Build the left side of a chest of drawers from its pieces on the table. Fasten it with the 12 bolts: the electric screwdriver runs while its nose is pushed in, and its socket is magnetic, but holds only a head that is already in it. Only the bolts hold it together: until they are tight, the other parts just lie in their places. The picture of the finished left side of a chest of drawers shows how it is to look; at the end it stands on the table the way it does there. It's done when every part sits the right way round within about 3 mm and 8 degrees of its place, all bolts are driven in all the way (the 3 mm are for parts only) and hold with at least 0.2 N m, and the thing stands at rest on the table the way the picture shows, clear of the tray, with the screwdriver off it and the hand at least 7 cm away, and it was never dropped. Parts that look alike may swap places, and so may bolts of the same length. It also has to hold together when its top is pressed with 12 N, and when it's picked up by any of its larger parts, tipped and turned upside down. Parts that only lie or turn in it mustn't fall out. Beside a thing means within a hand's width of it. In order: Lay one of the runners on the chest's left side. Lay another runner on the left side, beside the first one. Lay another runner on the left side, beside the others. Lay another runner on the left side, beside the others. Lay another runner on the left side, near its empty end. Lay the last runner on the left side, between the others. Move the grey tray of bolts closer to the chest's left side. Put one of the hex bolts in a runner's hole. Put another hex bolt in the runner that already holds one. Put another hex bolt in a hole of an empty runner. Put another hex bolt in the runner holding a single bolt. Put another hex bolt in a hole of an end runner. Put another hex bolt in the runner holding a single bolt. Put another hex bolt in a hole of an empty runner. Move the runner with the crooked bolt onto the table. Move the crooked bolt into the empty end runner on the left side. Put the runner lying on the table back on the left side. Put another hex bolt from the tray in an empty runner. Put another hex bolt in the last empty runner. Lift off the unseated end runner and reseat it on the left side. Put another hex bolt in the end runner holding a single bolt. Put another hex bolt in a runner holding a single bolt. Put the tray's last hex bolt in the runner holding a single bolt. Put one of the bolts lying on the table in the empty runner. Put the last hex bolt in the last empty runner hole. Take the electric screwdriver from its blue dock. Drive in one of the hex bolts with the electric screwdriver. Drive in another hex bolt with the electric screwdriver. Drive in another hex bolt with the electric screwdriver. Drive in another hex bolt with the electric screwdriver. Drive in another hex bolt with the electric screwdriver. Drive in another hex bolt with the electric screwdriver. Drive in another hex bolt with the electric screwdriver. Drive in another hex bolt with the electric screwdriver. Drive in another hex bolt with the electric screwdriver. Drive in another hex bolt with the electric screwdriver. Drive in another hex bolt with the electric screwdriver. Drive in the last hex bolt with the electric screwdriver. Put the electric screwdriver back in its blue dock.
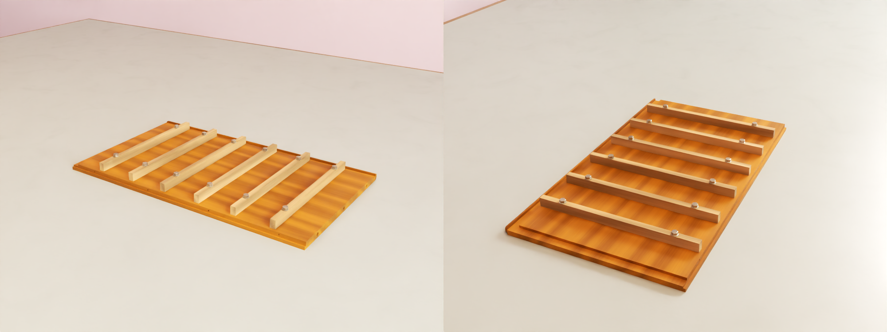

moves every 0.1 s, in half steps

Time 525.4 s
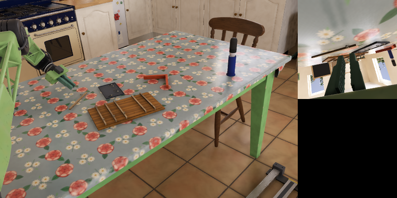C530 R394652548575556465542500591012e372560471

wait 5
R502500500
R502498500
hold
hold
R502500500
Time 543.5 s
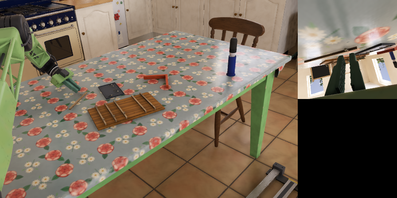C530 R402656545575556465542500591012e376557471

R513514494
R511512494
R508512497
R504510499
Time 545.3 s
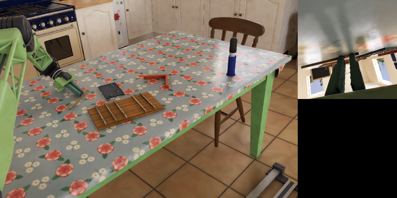C530 R404659544575556465542500591012e377558471

R500502500500500500488
hold
hold
R500500500
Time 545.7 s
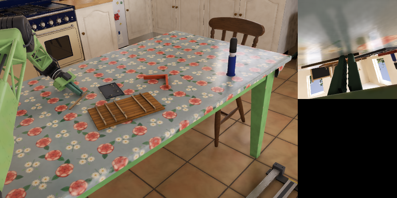C530 R404660543575556465542500591006e377558471

hold
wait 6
R498500500
R498500502
R496500503
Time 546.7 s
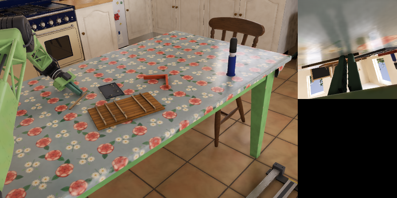C530 R404660544575556465542500591005e377558471

R494500501
R494500499
R496500501
hold
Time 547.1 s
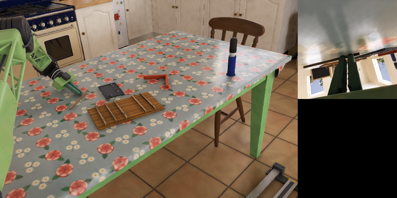C530 R403660544575556465542500591005e376559471

R498500500
hold
hold
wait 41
R500496500
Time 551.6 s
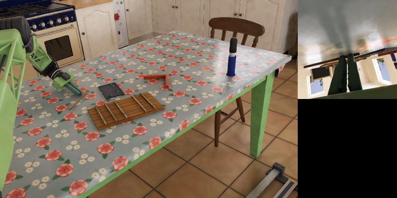C530 R402660544575556465542500591005e376559471

R502488500
R502476500
R504466499500500502500
R512462498501498506500
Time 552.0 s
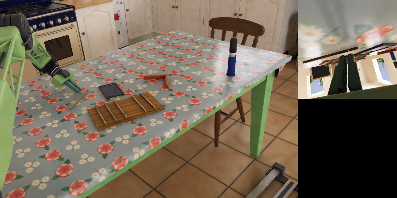C530 R403655544575557466542500591005e377555470

R522462497500496512500
R538472494499494520500
R549486492500492528500
R559496489501490532500
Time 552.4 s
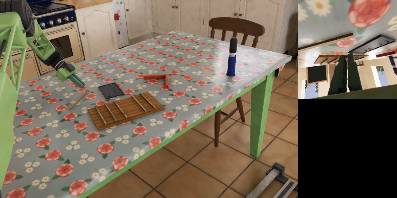C530 R410649543568566469537505593005e384542468

R565500486502490536500
R569504485502488538500
R570500485502488538500
R570500485502488538500
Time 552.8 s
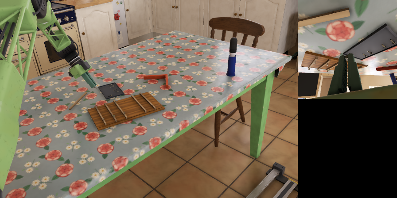C530 R423650540553580474528512595005e400527463

R571498487502488538500
R569498487502488538500
R565496488502488536500
R563498488502488536500
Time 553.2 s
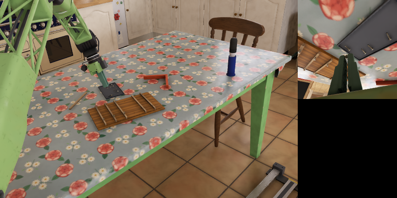C530 R439650537529593479514517598005e418518459

R563498486500488538500
R564500484500488538500
R567500485502488536500
R567498485502490536500
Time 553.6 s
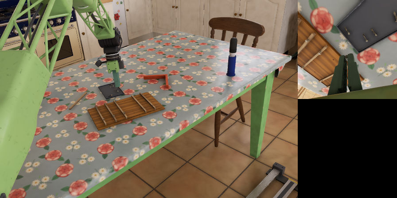C530 R453650534505598481499519598005e437515456

R567498485502490538500
R567496485502488538500
R565496486500488536500
R561500488500488536500
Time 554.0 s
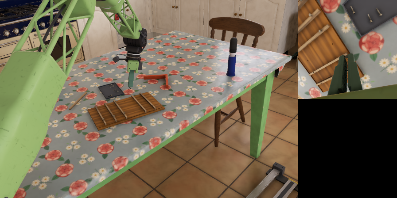C530 R467649530480596481486516598005e455518453

R559504489501488534500
R549508488500490528500
R537514488499492522500
R521522493500496514500
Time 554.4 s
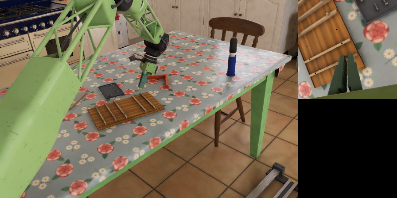C530 R477650528461590479476512596005e469526453

R511522494501498508500
R504516497
R502510502
R500504502
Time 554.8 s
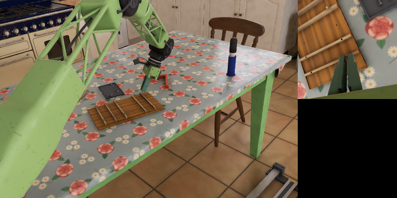C530 R479654528458588479475510596005e472529454

hold
hold
R500500500
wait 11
R500500500498500502500
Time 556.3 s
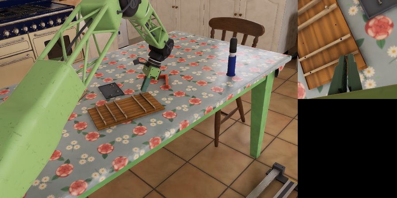C530 R478654528458589479475510596005e471529454

R498500498497500507500
R498502498497500509500
hold
R500500500498500502500
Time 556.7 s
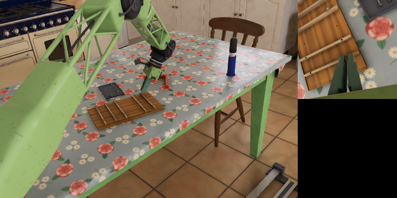C530 R478654527455586478474511596005e473531454

R500500500
hold
hold
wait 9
R500502500
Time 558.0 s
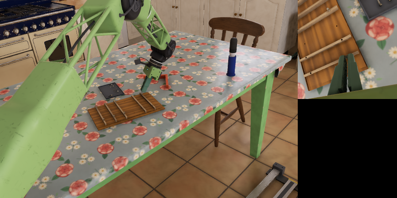C530 R478654527454586478474511596005e473532454

R500504500
R500506500
R500508500
R500508500
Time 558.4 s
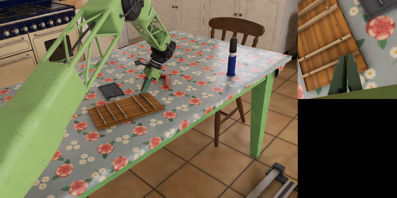C530 R478656527454586477474511596005e473532455

R500508500
R500506500
R500506500
R500506500
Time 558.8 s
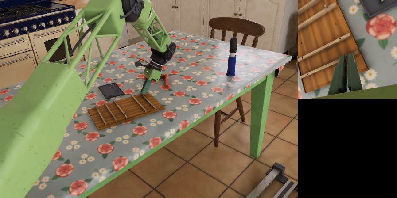C530 R478657527454586478474511596005e473533455

R502506500
R502506500
R502506500
R500508500
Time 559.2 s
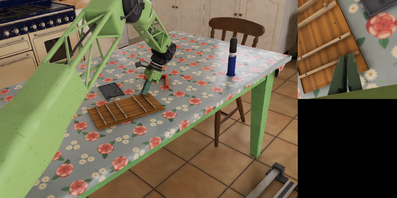C530 R478658527454586478474511596005e473534455

R500510500
hold
R502508500
hold
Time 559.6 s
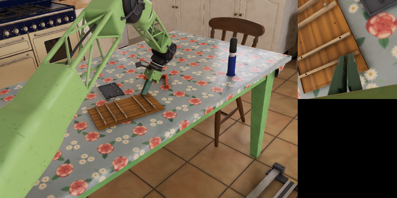C530 R479658527454586477474511596005e474534455

R500506500
hold
hold
hold
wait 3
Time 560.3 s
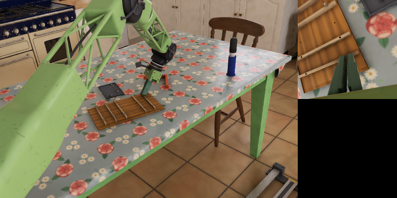C530 R479658527454586478474511596005e474534455

hold
hold
hold
hold
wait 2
